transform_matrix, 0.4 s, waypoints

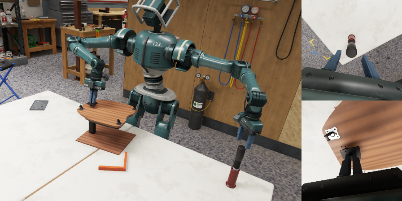R 428 -144 218, 25 5 -97, -18 98 0, 7. L 339 669 248, 0 0 -100, -71 -70 0, 56. Base. Camera 1336 731 808, -80 -44 -41, -52 85 10
right matrix: -0.951 -0.178 0.254 0.428 -0.171 0.984 0.048 -0.144 -0.259 0.003 -0.966 0.218; gripper: 0.007
left matrix: 0.703 -0.712 0.002 0.339 -0.712 -0.703 -0.001 0.669 0.002 0.000 -1.000 0.248; gripper: 0.056
base: 0.000 0.000 0.000

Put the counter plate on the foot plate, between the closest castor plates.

right matrix: -0.952 -0.175 0.251 0.429 -0.167 0.984 0.055 -0.145 -0.257 0.011 -0.966 0.205; gripper: 0.000
left matrix: 0.701 -0.713 -0.001 0.339 -0.713 -0.701 -0.007 0.669 0.004 0.005 -1.000 0.248
